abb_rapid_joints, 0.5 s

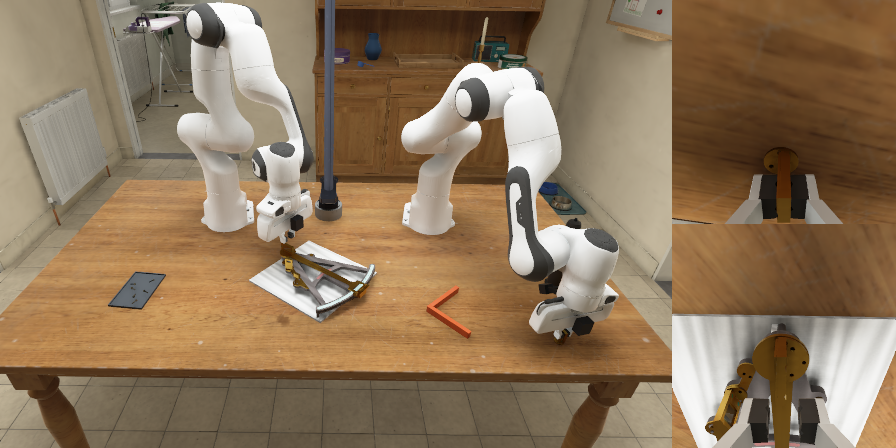R joints -19 -6 70 166 21 17 -22, 296 -117 98, 0 0 -100, -80 60 0, 18. L joints -11 38 -12 114 15 29 -198, 609 595 30, 0 0 -100, -26 97 0, 7. Camera 1387 28 822, -85 0 -53, -1 100 1
T_ROB_R: MoveAbsJ [-18.6,-6.2,70.0,166.4,20.9,16.7,-22.1], vmax, fine, tool0;
T_ROB_R: g_MoveTo 17.8;
T_ROB_L: MoveAbsJ [-10.6,37.9,-11.9,114.4,15.0,29.3,-198.1], vmax, fine, tool0;
T_ROB_L: g_MoveTo 6.8;

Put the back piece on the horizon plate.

T_ROB_R: MoveAbsJ [-9.7,-14.0,60.8,165.9,31.1,24.2,-31.7], vmax, fine, tool0;
T_ROB_R: g_MoveTo 20.8;
T_ROB_L: MoveAbsJ [-9.7,34.4,-12.6,116.1,13.8,31.1,-196.9], vmax, fine, tool0;
T_ROB_L: g_MoveTo 3.8;
